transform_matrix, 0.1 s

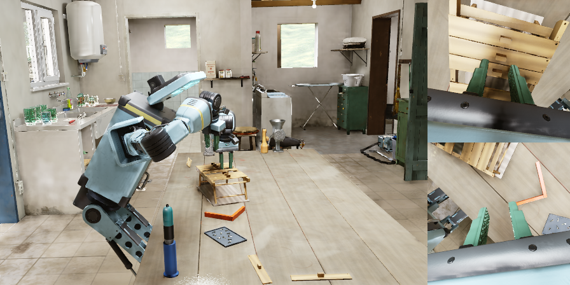R 395 -264 1061, 1 34 -94, 83 -53 -18, 32. L 455 -70 920, 0 -1 -100, -95 -30 0, 32. Base. Camera 422 -1932 1416, -1 98 -20, 100 1 -3
right matrix: 0.563 0.826 0.009 0.395 0.777 -0.533 0.336 -0.264 0.282 -0.182 -0.942 1.061; gripper: 0.032
left matrix: 0.297 -0.955 0.001 0.455 -0.955 -0.297 -0.009 -0.070 0.009 0.001 -1.000 0.920; gripper: 0.032
base: 0.000 0.000 0.000

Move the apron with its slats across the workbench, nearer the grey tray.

right matrix: 0.578 0.816 0.011 0.396 0.770 -0.549 0.324 -0.256 0.271 -0.179 -0.946 1.057; gripper: 0.038
left matrix: 0.297 -0.955 0.001 0.456 -0.954 -0.297 -0.048 -0.039 0.046 0.013 -0.999 0.952
